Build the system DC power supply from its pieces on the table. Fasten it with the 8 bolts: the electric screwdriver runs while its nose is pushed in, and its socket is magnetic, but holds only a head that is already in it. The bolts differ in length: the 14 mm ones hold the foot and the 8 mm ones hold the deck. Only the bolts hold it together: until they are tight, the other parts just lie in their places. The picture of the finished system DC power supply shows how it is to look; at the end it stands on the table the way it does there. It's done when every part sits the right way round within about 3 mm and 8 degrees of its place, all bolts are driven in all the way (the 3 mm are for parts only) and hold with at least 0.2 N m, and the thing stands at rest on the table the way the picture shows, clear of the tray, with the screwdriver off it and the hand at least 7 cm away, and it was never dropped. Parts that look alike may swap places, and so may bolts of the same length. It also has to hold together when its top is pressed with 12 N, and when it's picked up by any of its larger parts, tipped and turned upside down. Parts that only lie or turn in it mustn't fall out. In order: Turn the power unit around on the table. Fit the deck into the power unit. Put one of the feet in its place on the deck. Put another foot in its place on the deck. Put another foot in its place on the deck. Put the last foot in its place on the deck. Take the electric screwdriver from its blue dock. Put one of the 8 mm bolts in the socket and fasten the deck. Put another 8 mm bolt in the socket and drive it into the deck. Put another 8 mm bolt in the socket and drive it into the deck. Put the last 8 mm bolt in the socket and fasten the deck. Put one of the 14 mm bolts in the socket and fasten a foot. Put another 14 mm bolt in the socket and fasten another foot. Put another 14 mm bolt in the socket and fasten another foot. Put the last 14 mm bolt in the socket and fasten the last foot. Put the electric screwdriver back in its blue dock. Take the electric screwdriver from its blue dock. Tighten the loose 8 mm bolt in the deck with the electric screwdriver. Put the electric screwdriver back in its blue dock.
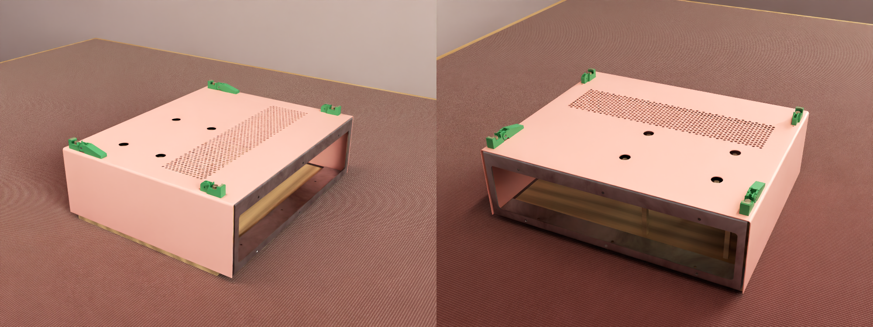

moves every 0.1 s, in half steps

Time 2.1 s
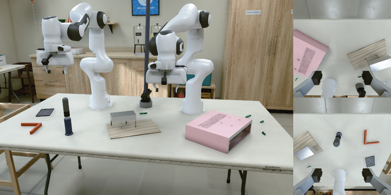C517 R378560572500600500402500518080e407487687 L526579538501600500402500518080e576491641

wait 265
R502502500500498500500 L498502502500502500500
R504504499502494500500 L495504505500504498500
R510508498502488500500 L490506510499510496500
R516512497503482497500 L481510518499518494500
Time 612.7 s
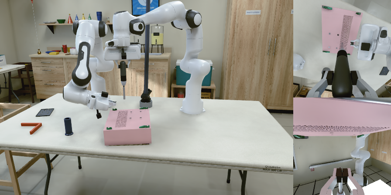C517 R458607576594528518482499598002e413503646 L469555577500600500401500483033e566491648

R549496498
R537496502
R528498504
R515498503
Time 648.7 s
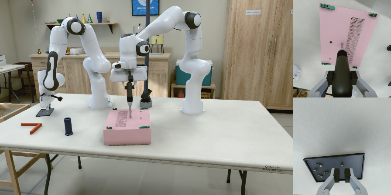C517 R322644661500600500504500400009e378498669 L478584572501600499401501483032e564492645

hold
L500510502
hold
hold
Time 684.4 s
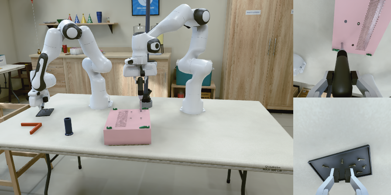C517 R307645665500600500517500599011e374503661 L492582598500600500401500483032e582487664

hold
hold
hold
hold
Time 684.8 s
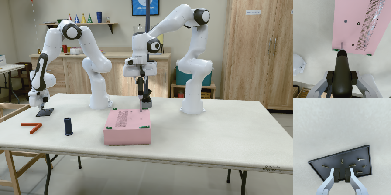C517 R307645665500600500517500599011e374503661 L492582598500600500401500483032e582487664

hold
hold
hold
hold
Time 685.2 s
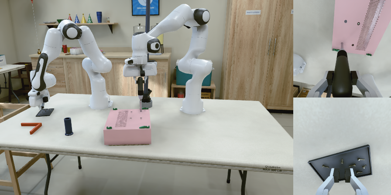C517 R307645665500600500517500599011e374503661 L492582598500600500401500483032e582487664

hold
hold
hold
hold
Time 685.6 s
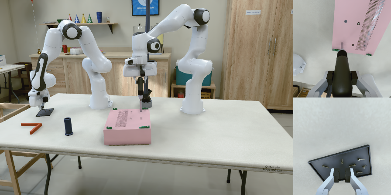C517 R307645665500600500517500599011e374503661 L492582598500600500401500483032e582487664

hold
hold
hold
hold
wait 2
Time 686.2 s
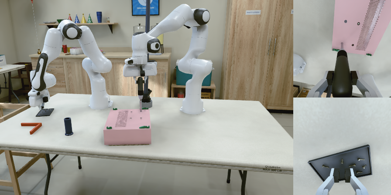C517 R307645665500600500517500599011e374503661 L492582598500600500401500483032e582487664

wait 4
L500500500
L500504500
L500508500
L500508500
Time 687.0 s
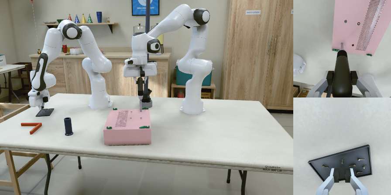C517 R307645665500600500517500599011e374503661 L492583598501600500401501483032e582487664

hold
hold
L500508500
hold
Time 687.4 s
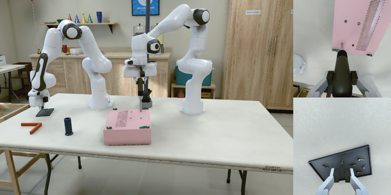C517 R307645665500600500517500599011e374503661 L492583598501600500401501483032e582487664

hold
L502508502
hold
L500508502
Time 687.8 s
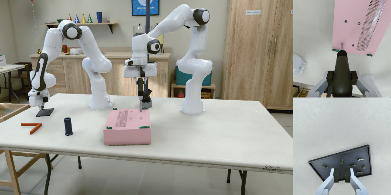C517 R307645665500600500517500599011e374503661 L492583598501600500401500483032e582487664

L500508500
hold
hold
L502510500
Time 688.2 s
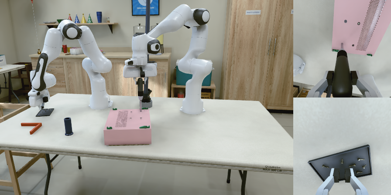C517 R307645665500600500517500599011e374503661 L492584598500600500401500483032e582487664

hold
hold
hold
hold
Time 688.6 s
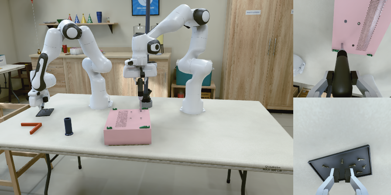C517 R307645665500600500517500599011e374503661 L492584598500600500401500483032e582487664

L500510502
hold
hold
hold
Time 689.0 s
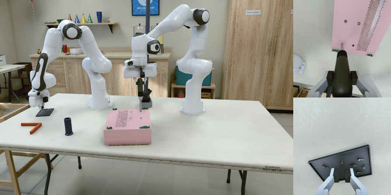C517 R307645665500600500517500599011e374503661 L492584598500600500401500483032e582487664

hold
L502510500
hold
hold
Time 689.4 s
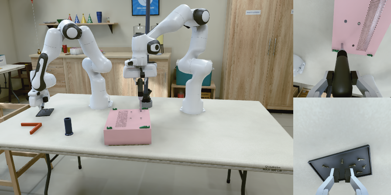C517 R307645665500600500517500599011e374503661 L492584598500600500401500483032e581487663

hold
hold
hold
hold
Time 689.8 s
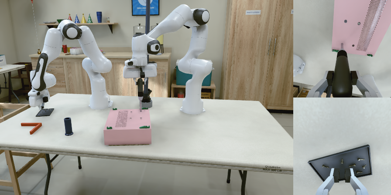C517 R307645665500600500517500599011e374503661 L492584598500600500401500483032e581487663

hold
hold
hold
L502510502
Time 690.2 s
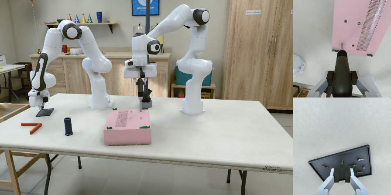C517 R307645665500600500517500599011e374503661 L492584598500600500401500483032e581487663

hold
hold
L500508500
hold
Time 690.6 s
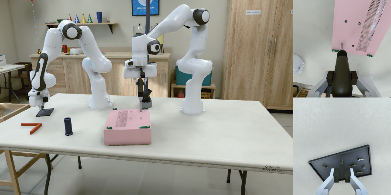C517 R307645665500600500517500599011e374503661 L492585598500600500402500482032e581487663

hold
hold
hold
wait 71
R500504500 L502506502
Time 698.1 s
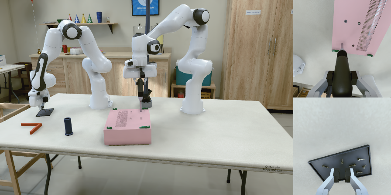C517 R307645665500600500517500599011e374503661 L492585598500600500401500483032e581487663

R500514500500502500500 L502500502
R500524500 L500492502
R502526500 L500484500
R502520500 L498474500
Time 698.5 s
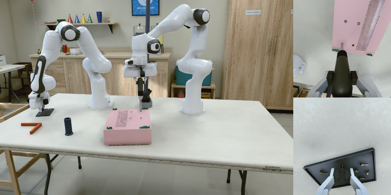C517 R308649665500600500518500598011e371506659 L492582598500600500401500483032e582487664

R500510500500502500500 L497460497
R500506500 L487456488
R500504502 L471452471
R500504502 L456448458
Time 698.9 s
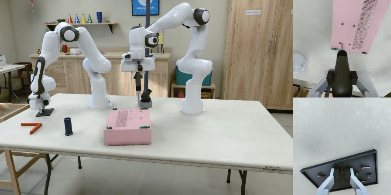C517 R308651665500600500519500598011e370507658 L488573594501600500401501483032e582487664

R500504500 L446446450
L444444449
L446444450
L449446454
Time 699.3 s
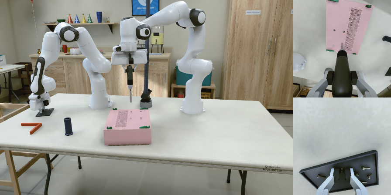C517 R308651665500600500519500598011e369507658 L477561583501600500401501483032e573489655

L454452459
L464462467
L477476478
L487488488
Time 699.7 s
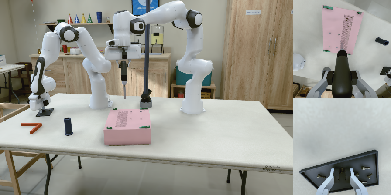C517 R308651665500600500519500598011e369507658 L470554577501600500401501483032e567491648

L495494495
hold
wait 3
R500500500500500500489
hold
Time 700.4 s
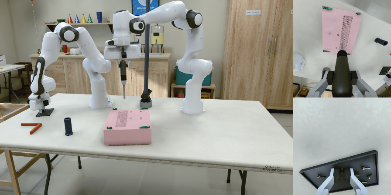C517 R308651665500600500519500598011e369507658 L469554577500600500401500483032e566491647

hold
hold
hold
R500498500
R500492498
